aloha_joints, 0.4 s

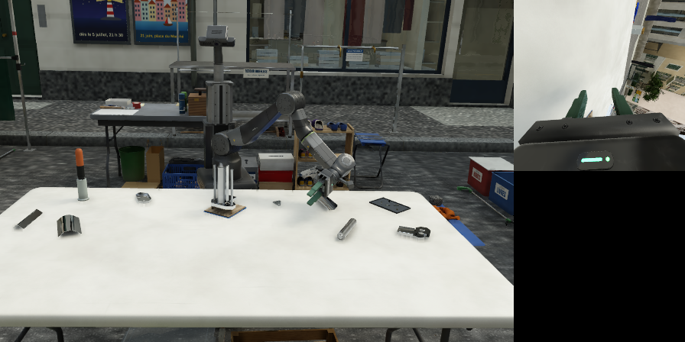R joints -39 63 65 -63 82 21, 680 207 859, 43 -79 -44, 46 -23 86, 46. Torso joints 355. Base. Camera 2263 -448 1518, -92 25 -31, 26 97 2
[-0.679, 1.098, 1.140, -1.106, 1.424, 0.374, 0.42, 0.355, 0.000, 0.000, 0.000]

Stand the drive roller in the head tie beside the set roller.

[-0.712, 1.156, 0.998, -1.076, 1.424, 0.022, 0.42, 0.355, 0.000, 0.000, 0.000]
